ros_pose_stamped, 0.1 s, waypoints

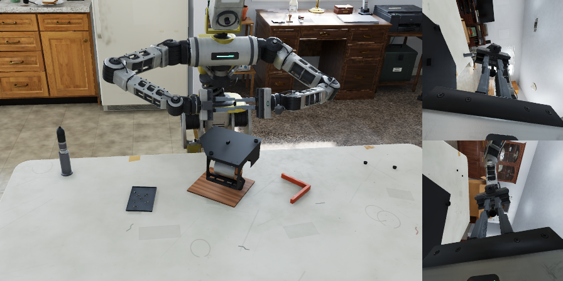R 420 -32 339, 4 100 0, -34 1 94, 24. L 421 -8 339, -4 -100 0, -34 1 94, 14. Base. Camera 1886 -377 1037, -85 16 -49, 17 99 3
right_pose: {position: {x: 0.4198, y: -0.0318, z: 0.3393}, orientation: {x: -0.109, y: 0.699, z: 0.694, w: 0.136}}
right_gripper: {position: 0.0243}
left_pose: {position: {x: 0.4207, y: -0.0079, z: 0.3395}, orientation: {x: 0.694, y: -0.136, z: 0.109, w: 0.699}}
left_gripper: {position: 0.0139}
base: {forward: 0.0000, left: 0.0000, turn_left: 0.000}

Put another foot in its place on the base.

right_pose: {position: {x: 0.4191, y: -0.0310, z: 0.3398}, orientation: {x: -0.110, y: 0.698, z: 0.695, w: 0.133}}
right_gripper: {position: 0.0003}
left_pose: {position: {x: 0.4209, y: -0.0093, z: 0.3398}, orientation: {x: 0.694, y: -0.136, z: 0.109, w: 0.699}}
left_gripper: {position: 0.0004}
base: {forward: -0.0003, left: -0.0001, turn_left: 0.000}
